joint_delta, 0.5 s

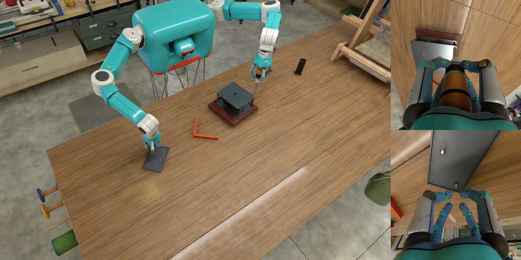R joints 70 65 -72 73 -79 89 -1, 495 -403 827, -23 10 -97, -91 -37 17, 24, tips 0 -19 123, 19 0 123, 0 19 123, -18 0 123. L joints 101 49 -77 78 -76 94 112, 541 185 1020, 2 -1 -100, 47 88 0, 28, tips 0 20 122, 22 0 122, 0 -21 122, -19 0 121. Torso joints 379. Base. Camera 1206 -613 1845, -52 33 -79, 53 85 0

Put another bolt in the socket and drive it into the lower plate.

R500501500501500500500501i500500500m500500500r500500500 L500498500500499499501485t502480489i468498479m509531480r519498490 B500500500
